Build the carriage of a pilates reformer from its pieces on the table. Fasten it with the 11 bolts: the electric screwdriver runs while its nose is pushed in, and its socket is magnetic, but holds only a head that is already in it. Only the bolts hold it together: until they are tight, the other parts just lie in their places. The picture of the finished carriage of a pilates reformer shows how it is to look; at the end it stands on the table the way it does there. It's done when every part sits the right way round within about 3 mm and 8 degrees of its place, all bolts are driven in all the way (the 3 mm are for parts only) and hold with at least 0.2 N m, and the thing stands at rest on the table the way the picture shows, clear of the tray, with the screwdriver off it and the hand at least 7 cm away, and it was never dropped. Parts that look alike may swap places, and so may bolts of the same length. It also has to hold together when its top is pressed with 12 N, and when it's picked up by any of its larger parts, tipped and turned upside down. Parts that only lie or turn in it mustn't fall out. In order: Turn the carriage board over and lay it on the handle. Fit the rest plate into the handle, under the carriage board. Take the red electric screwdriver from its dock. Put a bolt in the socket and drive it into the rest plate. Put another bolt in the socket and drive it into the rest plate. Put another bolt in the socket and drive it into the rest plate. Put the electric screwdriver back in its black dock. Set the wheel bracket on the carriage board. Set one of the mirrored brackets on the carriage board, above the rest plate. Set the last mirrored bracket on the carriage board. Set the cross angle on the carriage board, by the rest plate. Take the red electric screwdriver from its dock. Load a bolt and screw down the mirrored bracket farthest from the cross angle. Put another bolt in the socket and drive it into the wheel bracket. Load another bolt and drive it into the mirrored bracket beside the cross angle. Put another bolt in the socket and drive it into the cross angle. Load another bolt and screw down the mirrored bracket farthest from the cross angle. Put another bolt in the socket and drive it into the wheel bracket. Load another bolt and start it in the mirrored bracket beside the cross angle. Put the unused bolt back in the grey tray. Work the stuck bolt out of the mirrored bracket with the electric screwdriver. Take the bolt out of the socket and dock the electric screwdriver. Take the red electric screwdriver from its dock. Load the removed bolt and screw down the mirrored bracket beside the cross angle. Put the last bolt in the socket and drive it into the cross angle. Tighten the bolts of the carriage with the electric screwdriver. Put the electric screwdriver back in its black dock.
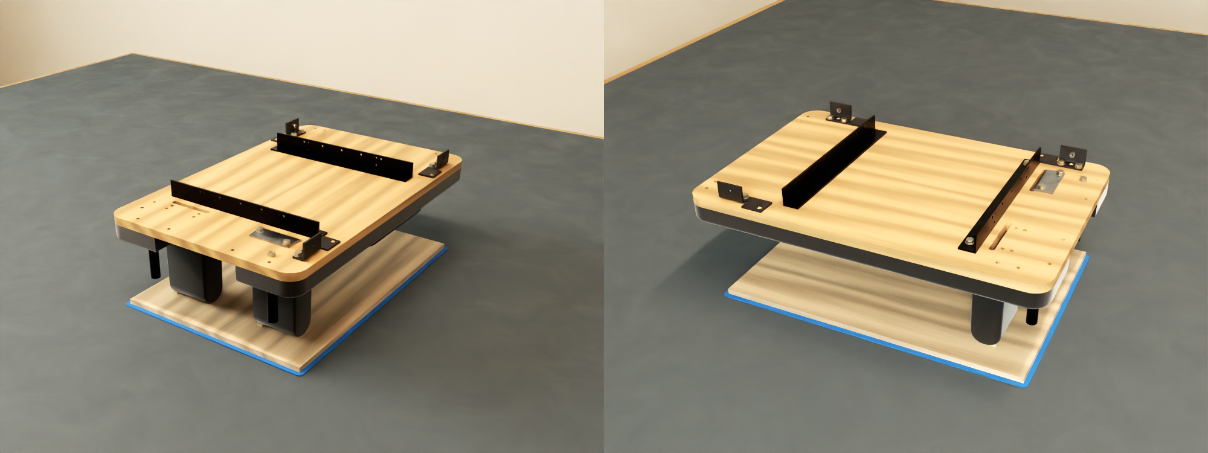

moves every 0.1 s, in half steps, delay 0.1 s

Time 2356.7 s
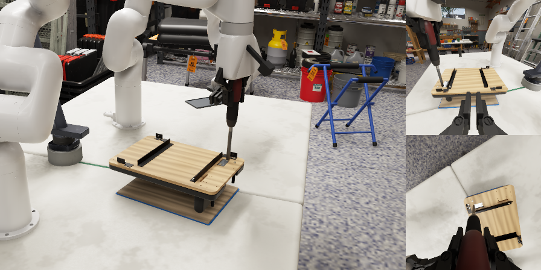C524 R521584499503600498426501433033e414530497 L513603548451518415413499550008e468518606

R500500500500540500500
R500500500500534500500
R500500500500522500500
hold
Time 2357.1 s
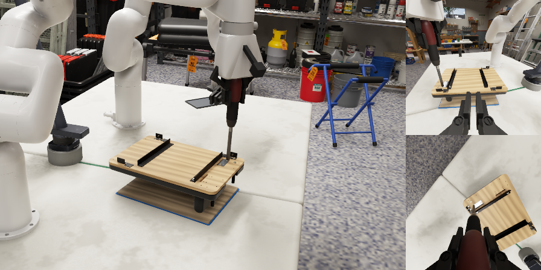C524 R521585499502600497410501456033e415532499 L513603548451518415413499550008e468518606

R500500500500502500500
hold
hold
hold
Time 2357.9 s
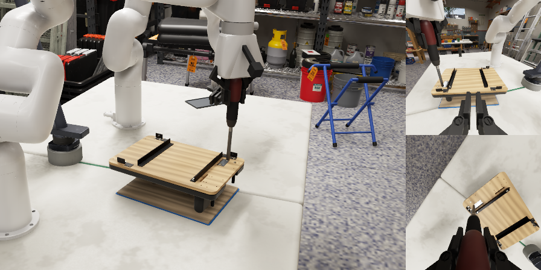C524 R521584499502600497409501458033e415532499 L513603548451518415413499550008e468518606

hold
hold
hold
hold
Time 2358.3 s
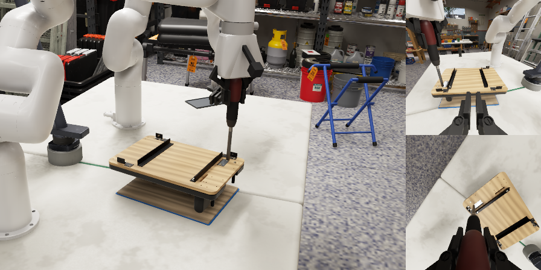C524 R521584499502600497409501458033e415532499 L513603548451518415413499550008e468518606

hold
hold
hold
hold
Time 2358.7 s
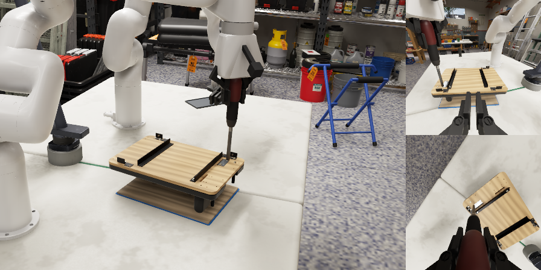C524 R521584499502600497409501458033e415532499 L513603548451518415413499550008e468518606

hold
hold
hold
hold
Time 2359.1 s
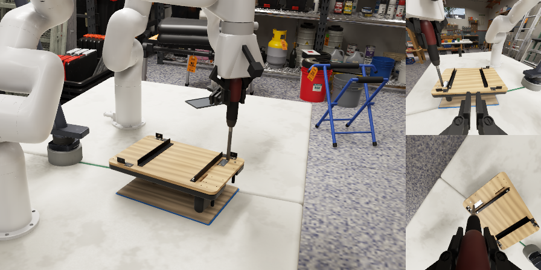C524 R521584499502600497409501458033e415532499 L513603548451518415413499550008e468518606

hold
hold
hold
hold
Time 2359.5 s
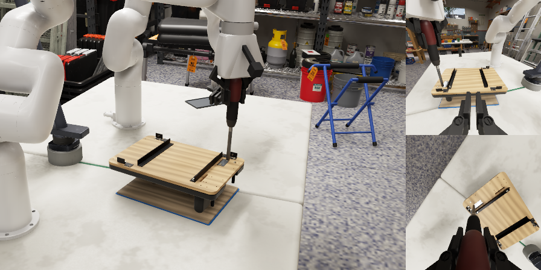C524 R521584499502600497409501458033e415532499 L513603548451518415413499550008e468518606

hold
hold
hold
R500498500
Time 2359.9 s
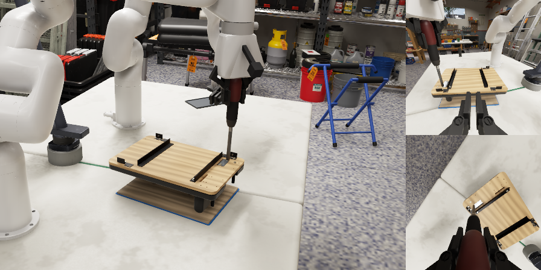C524 R521584499502600497409501458033e415532499 L513603548451518415413499550008e468518606

hold
R499498502
R498498503
R499496502
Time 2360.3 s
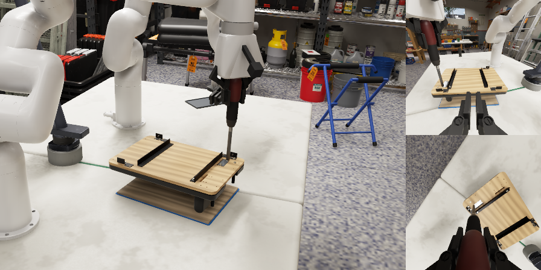C524 R521584499502600497409501458033e414532499 L513603548451518415413499550008e468518606

R500496500502496501500
R501496498502480501500
R500496500500466500500
R499498502500456500500
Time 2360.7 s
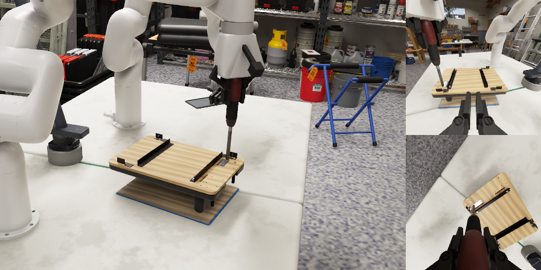C524 R521584499502600498414501449033e414531498 L513603548451518415413499550008e468518606

R502498501500454500500
R501498498500452500500
R500500500500452500500
R500498500500454500500
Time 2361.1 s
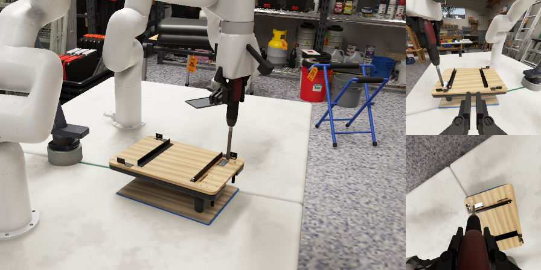C524 R521584499502600499436500423033e414528495 L513603548451518415413499550008e468518606

R500498500500454500500
R500498500500454500500
R500498500500452500500
R500498500500456500500
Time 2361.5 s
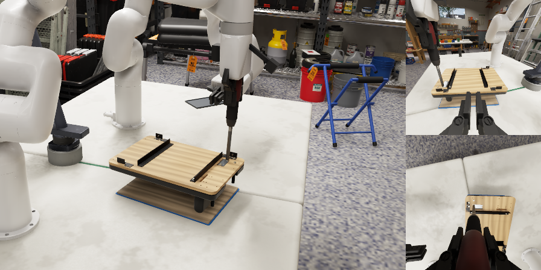C524 R521584499503600499470500405033e414526492 L513603548451518415413499550008e468518606

R498498499500458500500
R500498500500462500500
R500498500500468500500
hold
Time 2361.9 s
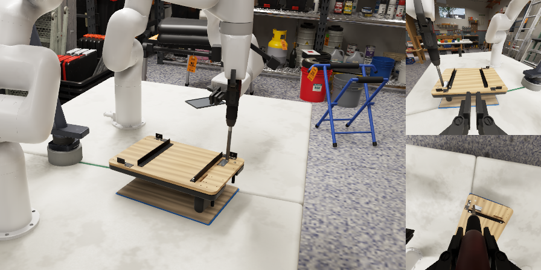C524 R521584498503600500495500400033e414524489 L513603548451518415413499550008e468518606

R500498500502494501500
hold
hold
hold
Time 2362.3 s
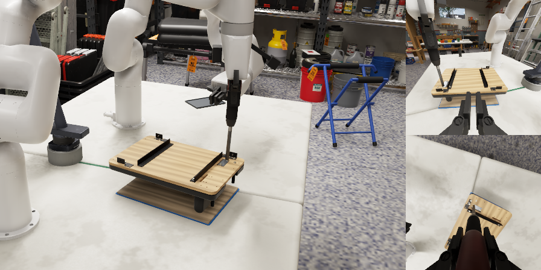C524 R521584498502600501500501400033e414524488 L513603548451518415413499550008e468518606

hold
hold
hold
hold
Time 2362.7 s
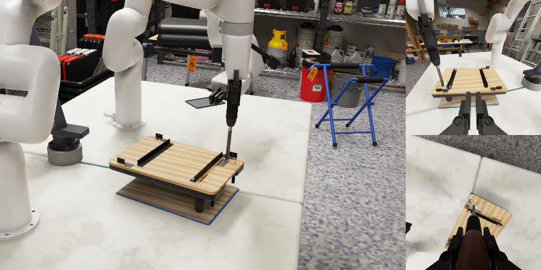C524 R521584498502600501500501400033e414524488 L513603548451518415413499550008e468518606

hold
hold
hold
hold
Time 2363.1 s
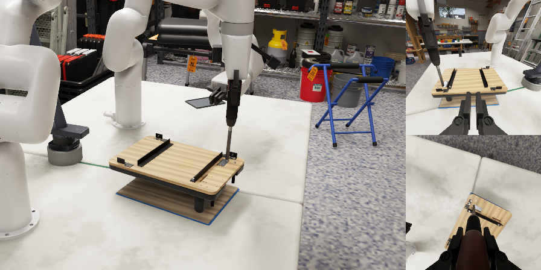C524 R521584498502600501500501400033e414524488 L513603548451518415413499550008e468518606

hold
hold
hold
hold
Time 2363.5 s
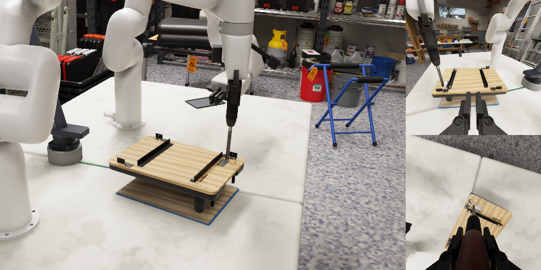C524 R521584498502600501500501400033e414524488 L513603548451518415413499550008e468518606

hold
hold
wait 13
R500496500
R500492500
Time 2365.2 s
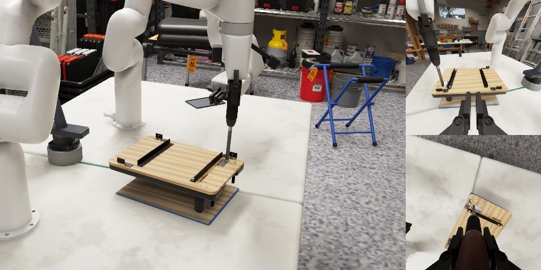C524 R521584498502600501500501400033e414524488 L513603548451518415413499550008e468518606

R501490498
hold
R501496498
hold
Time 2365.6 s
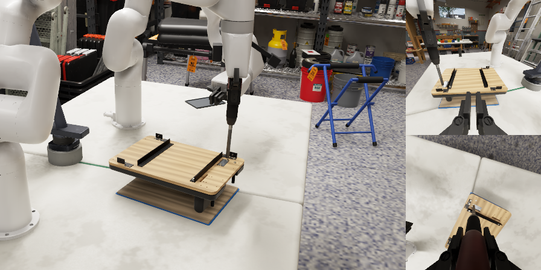C524 R521583498502600501500501400033e414524488 L513603548451518415413499550008e468518606

R501500498
R501502498
R501504498
R500504500
R500504500
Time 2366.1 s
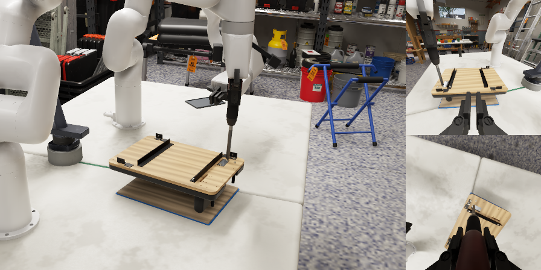C524 R522584498502600501500501400033e414524488 L513603548451518415413499550008e468518606

hold
R500500500
hold
hold
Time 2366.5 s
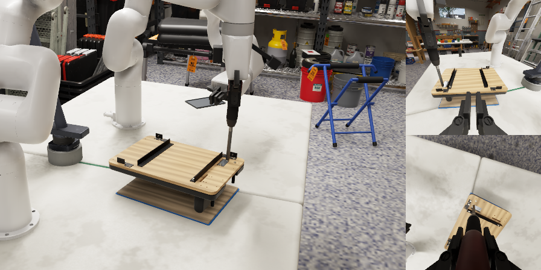C524 R522584498503600501500501400033e414524488 L513603548451518415413499550008e468518606

hold
hold
hold
hold
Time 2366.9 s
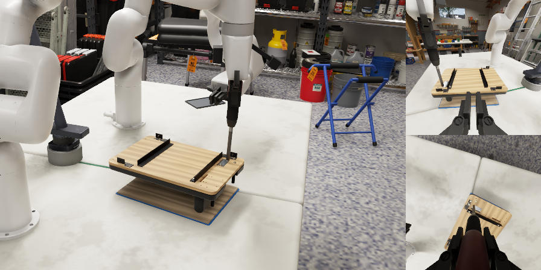C524 R522584498503600501500501400033e414524488 L513603548451518415413499550008e468518606

hold
hold
hold
hold
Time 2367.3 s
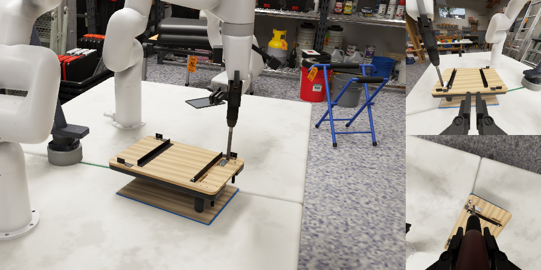C524 R522584498503600501500501400033e414524488 L513603548451518415413499550008e468518606

hold
hold
hold
hold
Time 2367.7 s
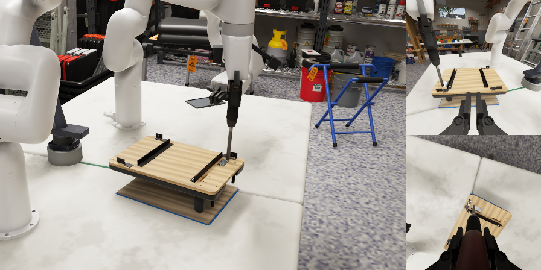C524 R522584498503600501500501400033e414524488 L513603548451518415413499550008e468518606

hold
hold
hold
hold
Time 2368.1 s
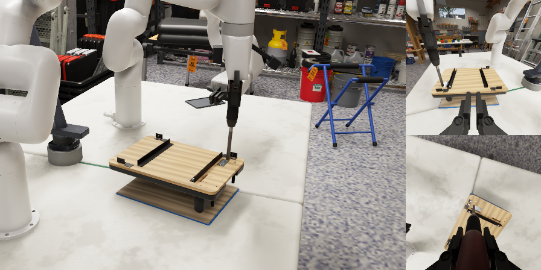C524 R522584498503600501500501400033e414524488 L513603548451518415413499550008e468518606

hold
hold
hold
hold
